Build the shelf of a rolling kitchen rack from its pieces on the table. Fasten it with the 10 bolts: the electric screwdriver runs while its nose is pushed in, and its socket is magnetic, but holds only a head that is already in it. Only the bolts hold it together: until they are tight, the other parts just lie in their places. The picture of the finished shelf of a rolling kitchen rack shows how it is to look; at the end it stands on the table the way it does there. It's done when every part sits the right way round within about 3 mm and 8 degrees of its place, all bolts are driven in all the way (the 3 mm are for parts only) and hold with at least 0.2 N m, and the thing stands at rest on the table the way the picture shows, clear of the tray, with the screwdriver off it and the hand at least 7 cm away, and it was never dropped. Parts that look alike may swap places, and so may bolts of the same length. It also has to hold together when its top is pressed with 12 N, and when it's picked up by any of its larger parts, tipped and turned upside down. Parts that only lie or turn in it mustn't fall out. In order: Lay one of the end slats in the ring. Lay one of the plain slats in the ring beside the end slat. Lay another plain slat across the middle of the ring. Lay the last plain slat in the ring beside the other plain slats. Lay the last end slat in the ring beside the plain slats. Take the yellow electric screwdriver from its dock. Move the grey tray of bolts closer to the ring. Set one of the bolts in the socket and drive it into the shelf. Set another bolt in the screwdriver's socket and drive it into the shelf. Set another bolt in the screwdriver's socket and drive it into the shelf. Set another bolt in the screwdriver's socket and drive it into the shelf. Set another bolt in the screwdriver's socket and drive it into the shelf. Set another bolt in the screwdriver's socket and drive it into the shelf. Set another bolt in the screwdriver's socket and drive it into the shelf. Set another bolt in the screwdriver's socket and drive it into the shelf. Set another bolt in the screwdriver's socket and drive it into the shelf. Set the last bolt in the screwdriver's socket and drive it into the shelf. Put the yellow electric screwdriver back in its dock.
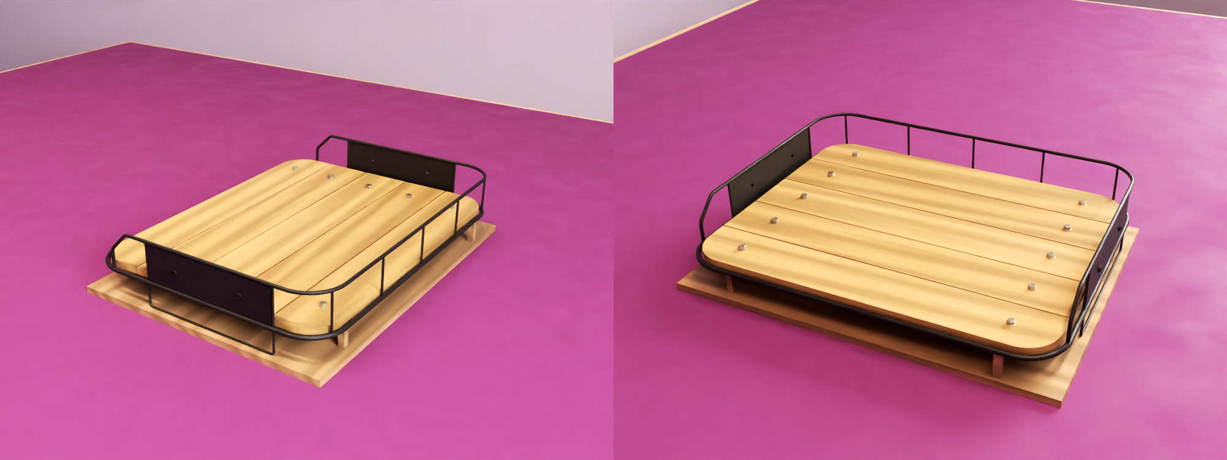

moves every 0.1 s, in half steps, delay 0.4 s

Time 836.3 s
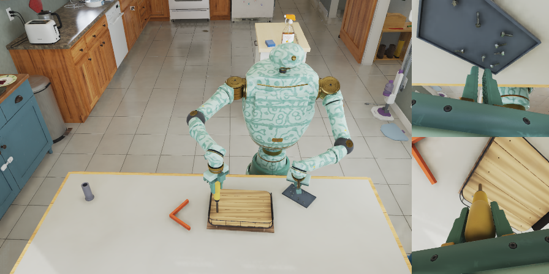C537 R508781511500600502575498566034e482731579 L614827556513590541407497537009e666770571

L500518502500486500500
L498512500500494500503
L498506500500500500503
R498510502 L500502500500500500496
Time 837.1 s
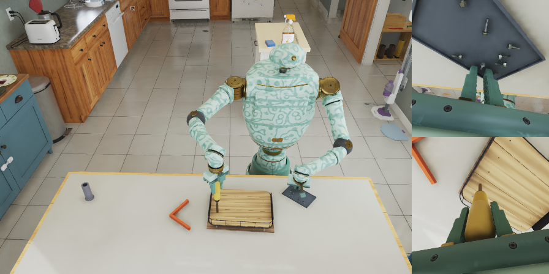C537 R508782511500600502575498566034e482731579 L614832556506590543402497521012e666773574

R498510502 L497504490461502510500
L495504487450500513500
L495504487457500512500
L495502489469500507500
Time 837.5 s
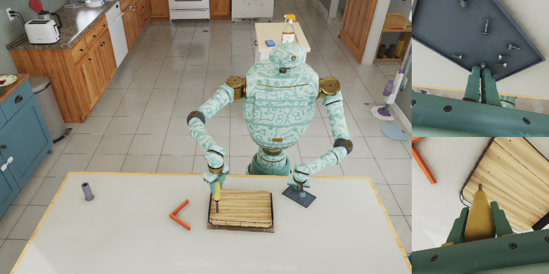C537 R508782511501600502575498566034e482731579 L614832556505592540402497521005e667774574

R498510500 L498502496484500502500
R498512502 L500500498
hold
L498500500
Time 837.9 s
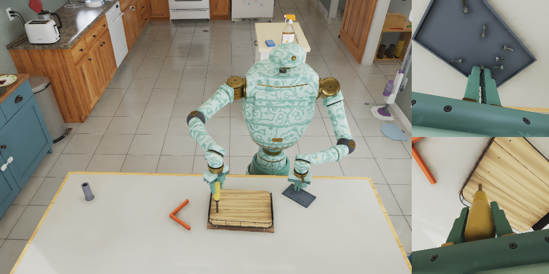C537 R508782511500600502575498566034e482732579 L613833552497600509403495522005e674779583

hold
hold
hold
hold
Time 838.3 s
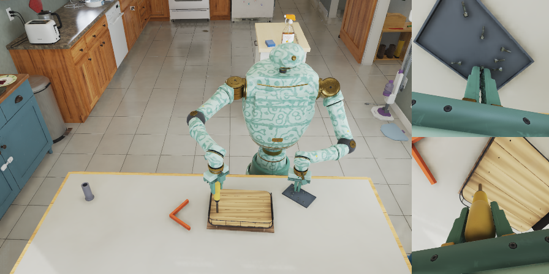C537 R508782512500600502575499566034e482732579 L612833552496600502403496523005e676780584

L500500500500500500497
hold
hold
hold
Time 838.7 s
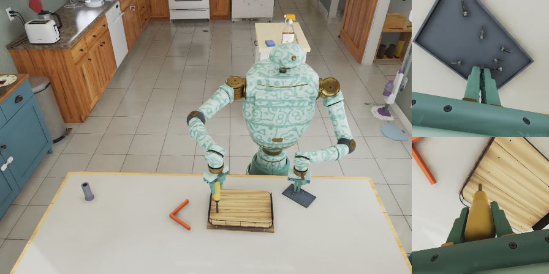C537 R508782511500600502575498566034e482732579 L612833552496600502403496523005e676780584

L500498500
R498510500 L500492500500500500504
L498484498
L498470498
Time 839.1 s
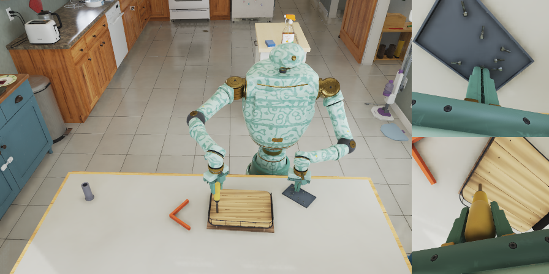C537 R508782511500600502575498566034e482732579 L612833552496600502403496523002e676780585

R496510502 L500460498e503488488
L500466498500500500500
L500478498
L500490498
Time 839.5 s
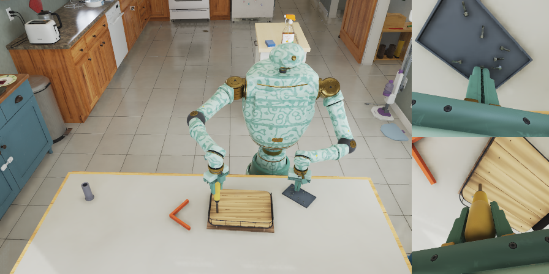C537 R508782511500600502574498567034e482732579 L612831552496600502403496523002e676779584

R498512500
hold
hold
L498500500
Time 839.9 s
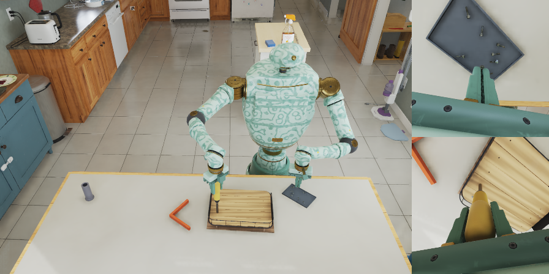C537 R508782511501600502575498566034e482732580 L612824551496600501403496523002e677777581

hold
hold
hold
L495498493492500503500
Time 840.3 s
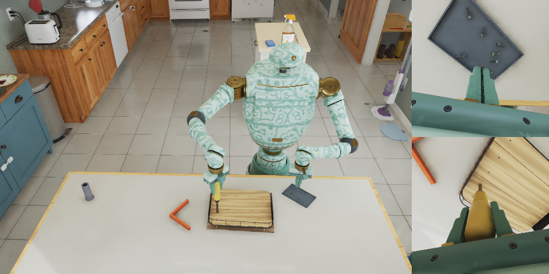C537 R508782511501600502575498566034e482732579 L613824551496600501403496523002e677777581

L490496481481500506500
R498510502 L480490462463502512500
L466480442440504520500
L459472428423502524500
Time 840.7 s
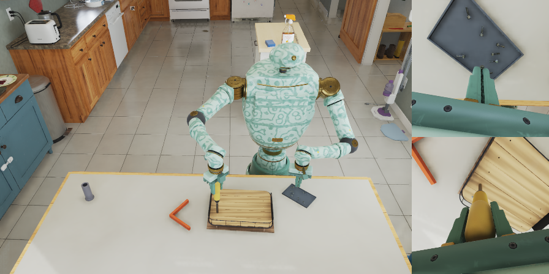C537 R508782511501600502575498566034e482732579 L612823551496600500403496523002e677777581

L458464421415502526500
L458458421411504525500
L457454423411504525500
L461452432413504525500
